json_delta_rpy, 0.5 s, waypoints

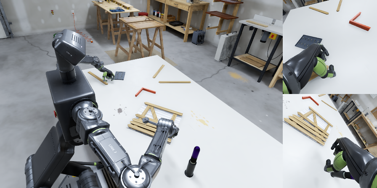R 399 -287 172, 0 0 -100, 82 57 0, 25, tips 16 19 106, 16 75 107, 6 44 74, -10 40 66, -22 40 59. L 401 567 39, -9 -44 -90, -98 -14 17, 23, tips 17 -21 106, 17 -74 107, 6 -43 74, -10 -40 66, -21 -39 60. Base. Camera -56 -788 942, 41 70 -59, 88 -48 4

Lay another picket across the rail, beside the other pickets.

{"right": {"position": {"x": -0.2, "y": 0.1, "z": 0.1}, "rotation": {"roll": 0.1, "pitch": 0.0, "yaw": 0.0}, "thumb": {"thumb_x": 0.1, "thumb_y": 0.2, "thumb_z": 0.0}, "index": {"index_x": -0.6, "index_y": 0.2, "index_z": -0.1}, "middle": {"middle_x": 0.0, "middle_y": 0.1, "middle_z": -0.1}, "ring": {"ring_x": 0.0, "ring_y": -0.1, "ring_z": -0.3}, "little": {"little_x": 0.1, "little_y": 0.0, "little_z": 0.1}}, "left": {"position": {"x": -45.3, "y": 133.7, "z": -22.2}, "rotation": {"roll": 23.9, "pitch": -4.9, "yaw": 4.8}, "thumb": {"thumb_x": -0.1, "thumb_y": 0.0, "thumb_z": 0.0}, "middle": {"middle_x": 0.0, "middle_y": -0.2, "middle_z": -0.3}, "ring": {"ring_x": -0.1, "ring_y": -0.2, "ring_z": -0.1}, "little": {"little_x": -0.2, "little_y": -0.4, "little_z": -0.5}}, "base": {"forward": 0.0, "left": -0.2, "turn_left": 0.0}}
